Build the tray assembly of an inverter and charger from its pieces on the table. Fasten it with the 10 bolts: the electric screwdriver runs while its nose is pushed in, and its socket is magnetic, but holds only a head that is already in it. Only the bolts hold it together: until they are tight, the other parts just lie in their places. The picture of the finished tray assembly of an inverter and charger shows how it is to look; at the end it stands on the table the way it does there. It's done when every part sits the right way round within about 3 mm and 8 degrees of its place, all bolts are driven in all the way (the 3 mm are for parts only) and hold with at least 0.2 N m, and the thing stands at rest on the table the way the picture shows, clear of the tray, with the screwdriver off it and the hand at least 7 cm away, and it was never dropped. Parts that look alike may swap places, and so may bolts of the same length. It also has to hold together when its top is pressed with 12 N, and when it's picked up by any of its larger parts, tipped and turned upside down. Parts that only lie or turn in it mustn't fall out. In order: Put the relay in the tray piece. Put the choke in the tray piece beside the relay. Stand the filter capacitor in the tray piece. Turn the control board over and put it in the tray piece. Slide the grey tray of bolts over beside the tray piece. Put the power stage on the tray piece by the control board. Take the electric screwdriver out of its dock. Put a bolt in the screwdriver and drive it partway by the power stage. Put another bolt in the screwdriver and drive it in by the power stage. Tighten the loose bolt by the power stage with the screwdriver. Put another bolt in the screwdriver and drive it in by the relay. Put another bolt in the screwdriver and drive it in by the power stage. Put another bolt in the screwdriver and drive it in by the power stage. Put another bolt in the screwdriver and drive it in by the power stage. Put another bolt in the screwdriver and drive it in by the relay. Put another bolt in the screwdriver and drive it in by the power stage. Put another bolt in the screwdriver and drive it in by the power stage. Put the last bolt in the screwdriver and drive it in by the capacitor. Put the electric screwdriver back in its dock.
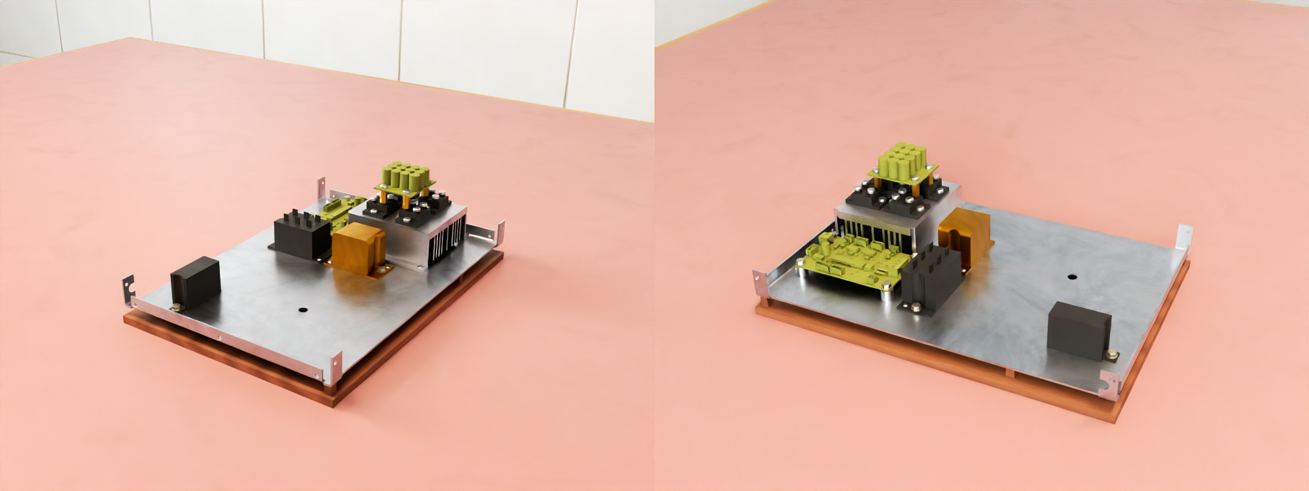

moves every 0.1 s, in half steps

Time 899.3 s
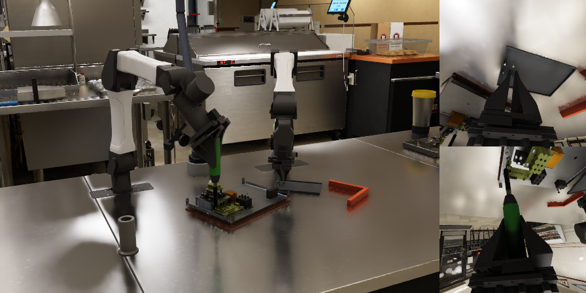C515 R498592557567570476532503595031 L549633624495600501598505479009

hold
hold
hold
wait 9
R514456495 L509512506
R513458497 L509512511
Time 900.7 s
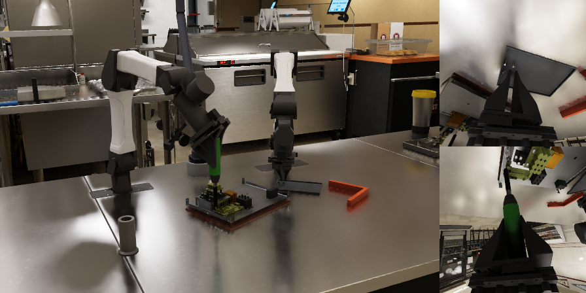C515 R498592557567570476532503595031 L549633624495600501598505479009

R512460501 L512510516
R512460503 L513508520
R513460506 L514504518
R514458504 L512500516
R514458502 L512498509
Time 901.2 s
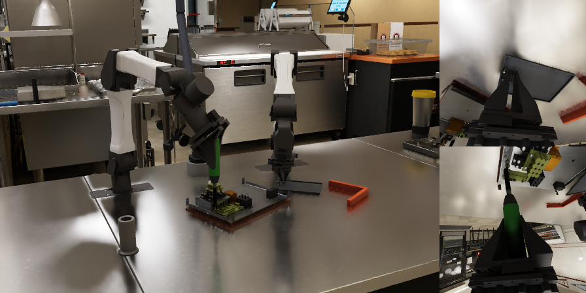C515 R498592559567571476531503595031 L550634628495600504598505479009

L511496507
L511498505
R514456493
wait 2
L509502496
L508508494493502496500
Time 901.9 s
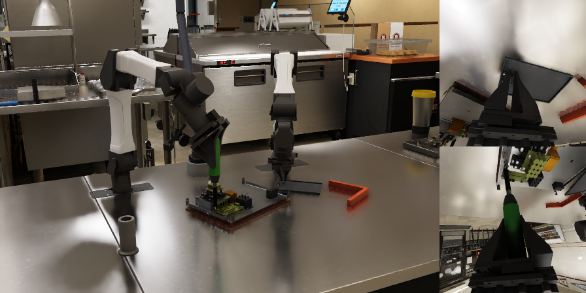C515 R498592559567570476531503595031 L550634629495600503598505479009

L508514494
L508518494
L507520496495502496500
L507520498
L507518498497502497500
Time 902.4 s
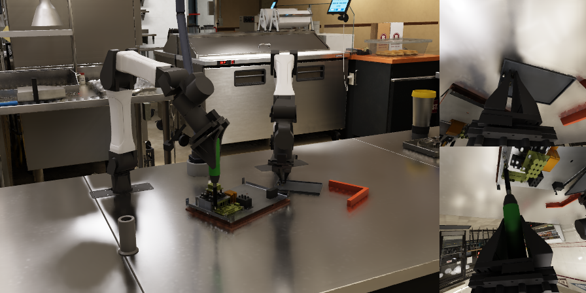C515 R498592559567570476531503595031 L550636629495600502598505479009

L508518500
hold
hold
hold
hold
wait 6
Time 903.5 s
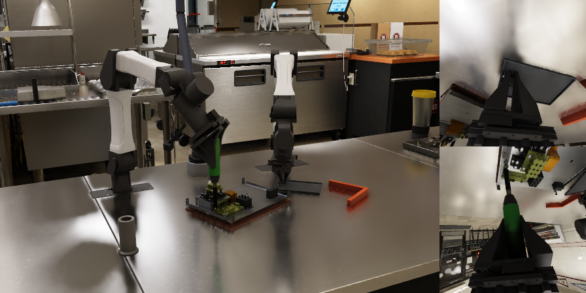C515 R498592559567570476531503595031 L550636629495600502598505479008

hold
hold
hold
hold
hold
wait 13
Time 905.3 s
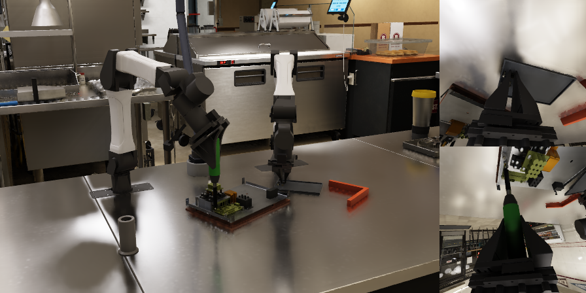C515 R498592559567570476531503595031 L550636629495600502598505479008

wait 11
L506518500
R514458493486502484500 L507518496
R514462495 L506518493
R512464495 L506520491499502496491
R511466497
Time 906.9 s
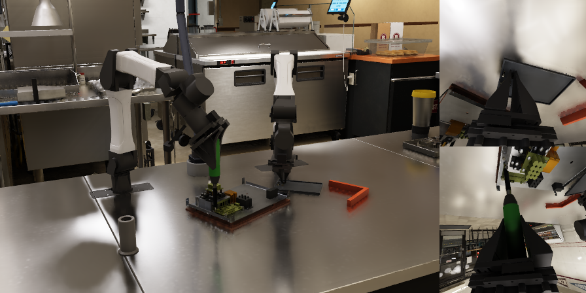C515 R498593560567570476531503595031 L550636628496600502598505479001

R512464495
hold
R515460492
R515460490
R515462490
R513464489
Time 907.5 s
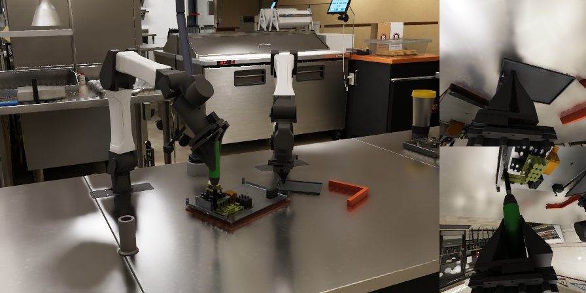C515 R498594560567570476531503595031 L550636628496600502598505478001

R513466489
R513466489
hold
R513462489488502484500
hold
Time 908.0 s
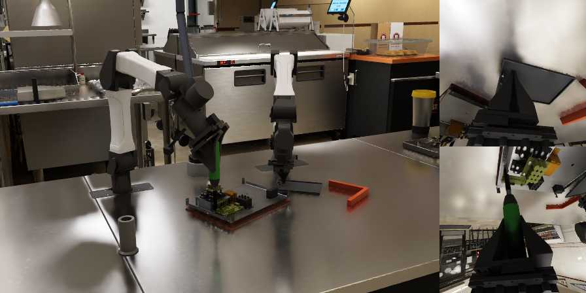C515 R497595560567570476531503595031 L550636628496600502598504478001

R511466491491502487500
R508476494494500492500
R507478496
R507478496
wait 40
L506516491499504498500
R510472494492500490500 L506498493497516497500
R510470494 L508478494494532498500
R498486499497500495500 L509470488491560502500
R485512508503500505500 L511468484490586506500
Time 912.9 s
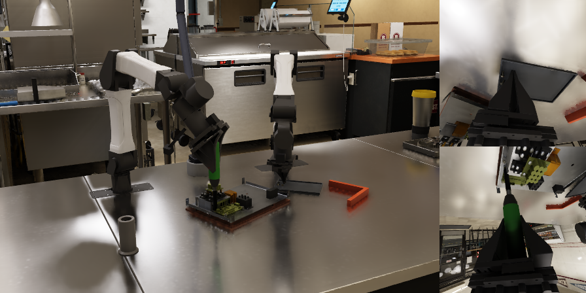C515 R497595560567570476531503595031 L550635629496600502594505467001

R473542515510502515500 L513476481486610507500
R463572523517502523500 L515490481486626507500
R456584525521502529500 L514500485486624507500
R453590527522502533500 L514506493488612505500
R453588527 L510512503493588504500
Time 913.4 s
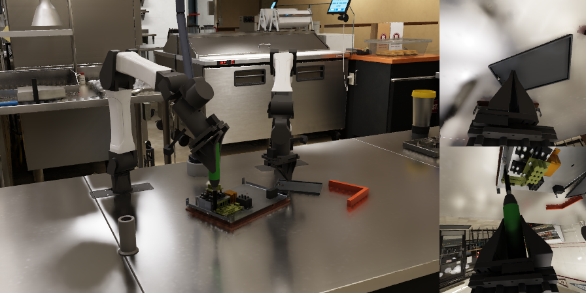C515 R497597560567570476531502595031 L554634627494600500559503419001

R455586527522502533500 L506516502495562505500
L502520501498540506500
R456584525 L498524499503524505500
R456582525 L496520499
hold
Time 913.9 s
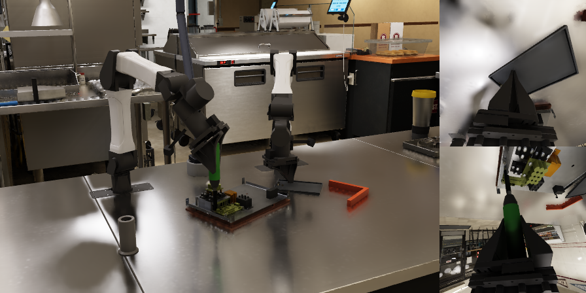C515 R497597560567571476531502595031 L555636628494600502542504409001

R458580526 L497508497499506502500
R460572524519502528500 L499498496498504499515
R474536514510502517500 L499496496498502499508
R486494505501500504500
R499466496493500494500
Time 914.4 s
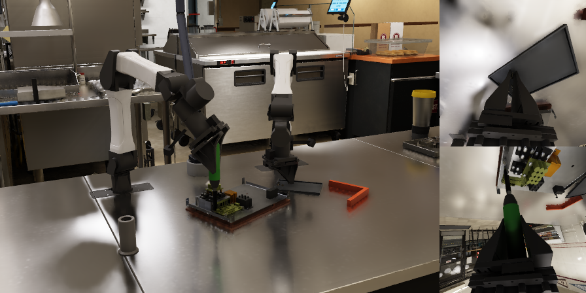C515 R497596560567571476531503595031 L555636627495600501542504409009

R508446492489500487500
R511446491489500487500
hold
hold
hold
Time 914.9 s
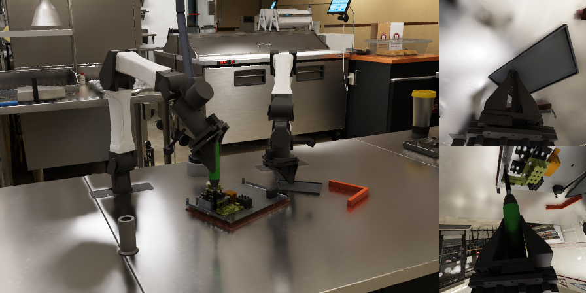C515 R497595560567570476531503595031 L555636627495600501542504409009

hold
hold
hold
hold
hold
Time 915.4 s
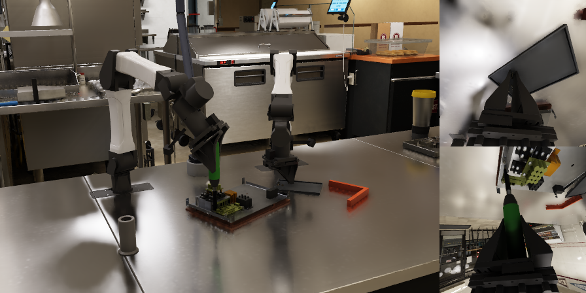C515 R497595560567570476531503595031 L555636627495600501542504409009

hold
hold
hold
hold
hold
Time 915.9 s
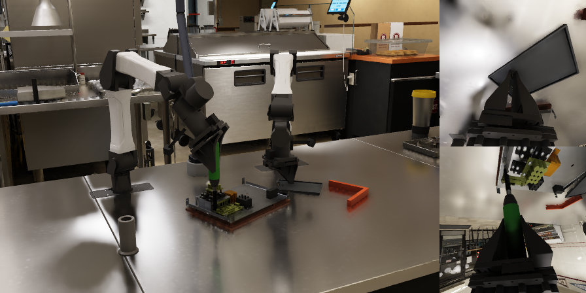C515 R497595560567570476531503595031 L555636627495600501542504409009

hold
hold
hold
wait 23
R513456491 L499492496
R516462488 L499484496496502501500
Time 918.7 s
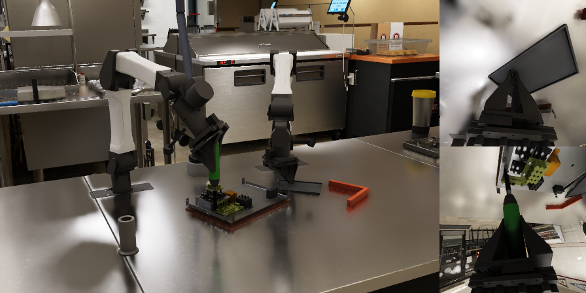C515 R497595560567570476531503595031 L555636627495600501542504409009

R508480492494500492500 L499478496
R495504503500500500500 L499474496496502499500
R483532510508502510500 L499470496
R471560515515502521500 L500466494
R461578521519502528500 L501466496496496499500
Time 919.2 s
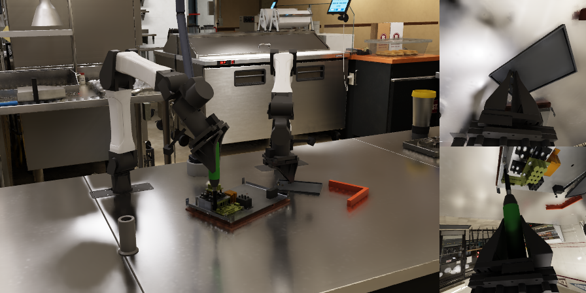C515 R497596560567570476531503595031 L555635628495600501542504409009

R456590525522504533500 L502466501496484499500
R451592528524504535500 L502466507497466497500
R451590528 L503468513499442496500
L503476528502416494500
R451586526 L502486546506388493500
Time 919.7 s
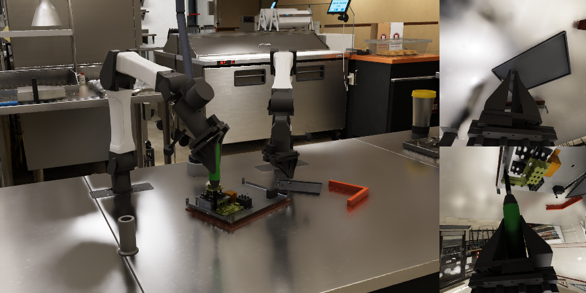C515 R497597560567571477531502595031 L555632629495600501556504417009

L501492556508364494500
L495492557510350492500
L490496553512340493500
L484496545512336493500
R462556519516502525500 L483496533510334492500
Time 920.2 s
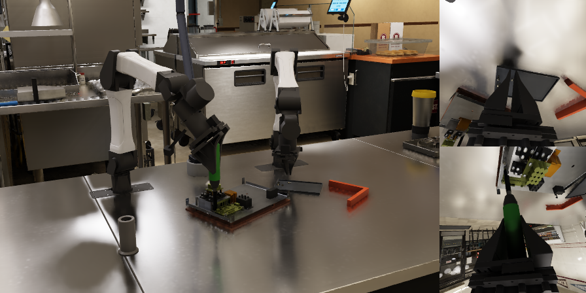C515 R497597560566571477531502595031 L554631635495600501598505480009

R479510507504502509500 L482494522510332492500
R494474498496500499500 L483494510510332492500
R506452493491500489500 L485496500510332492500
R508444492487500486500 L492498492510330492500
R511448491 L500498485510330494500
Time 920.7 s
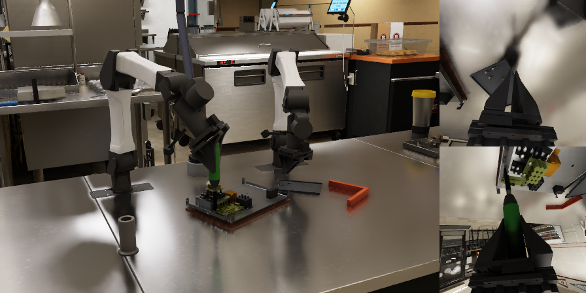C515 R497596559567570476531503595031 L552630635495600501575503566009

L510500480510332494500
L519500474510334494500
R508450492489500487500 L527504468507344496500
L535506462501358496500
L532514467501382496500
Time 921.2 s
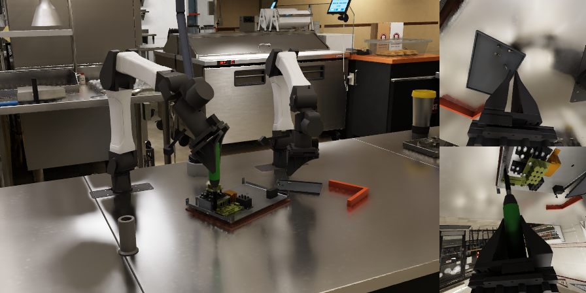C515 R497596559567570476531503595031 L554630630496600500496500600009

L520524479505412495500
L510530486505442495500
L505528491505464497500
L503524497
hold
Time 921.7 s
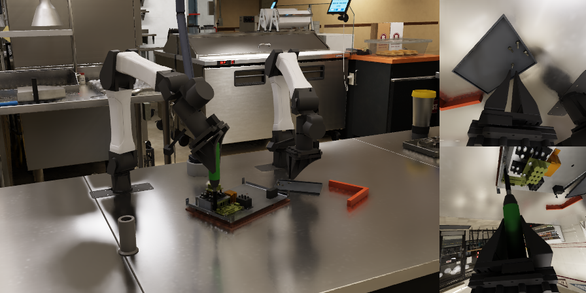C515 R497596559567570476531503595031 L556632627495600501462497592009

hold
hold
hold
hold
hold
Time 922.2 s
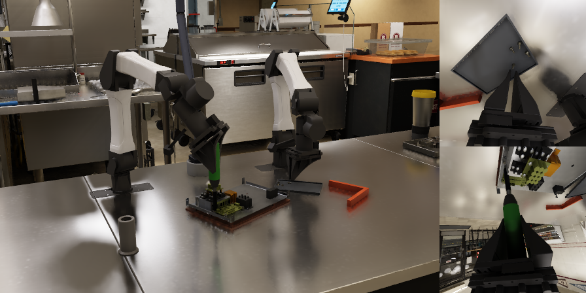C515 R497596559567570476531503595031 L556633627495600501460497591009

hold
hold
hold
hold
hold
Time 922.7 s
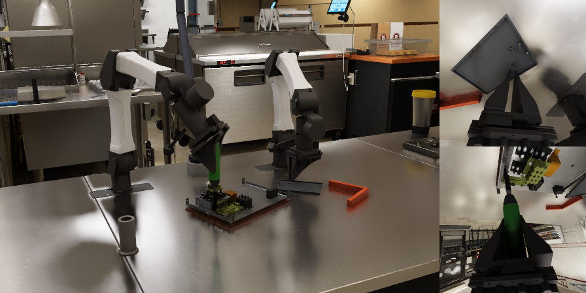C515 R497596559567570476531503595031 L556633627495600501460497591009

hold
hold
hold
hold
hold
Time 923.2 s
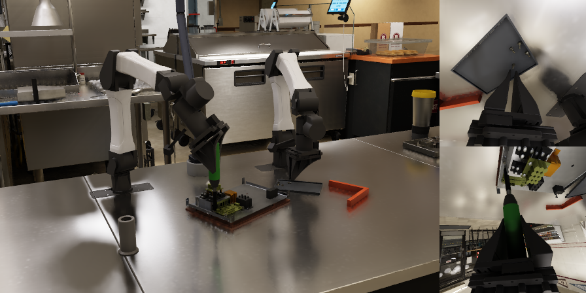C515 R497596559567570476531503595031 L556633627495600501460497591009

hold
hold
hold
hold
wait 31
R508452492 L502512501
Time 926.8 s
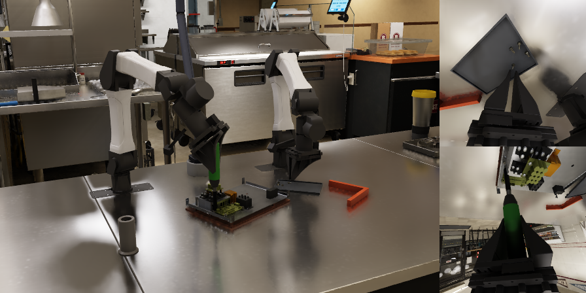C515 R497596559567570476531503595031 L556633627495600501460497591009

R501476496495500495500 L502514499
R491508504501500502500 L503518497
R480538511509502513500 L501522498501498496500
R469566516517502523500 L500524500
R459582522521502531500 L499524502
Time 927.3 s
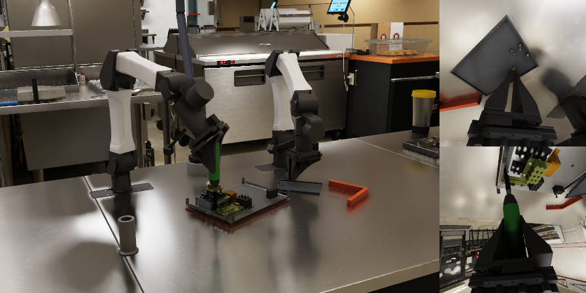C515 R497597560567570476531502595031 L555634627495600501460497592009

R451594528525504536500 L501522502503498497500
R446596531525504538500 L502518499
L505516495
L506514493
R447590529 L508514492
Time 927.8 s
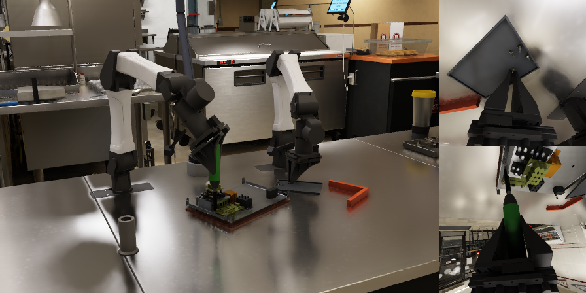C515 R497598560566571477531502595031 L555636627495600502460496591009

hold
R448588530 L509512490
hold
hold
hold
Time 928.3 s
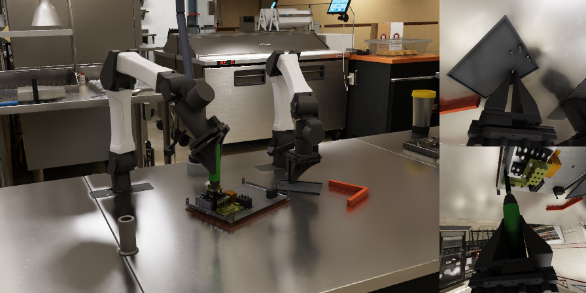C515 R497598560566571477531502595031 L555636627495600502460496591008

hold
hold
R449584528
hold
hold
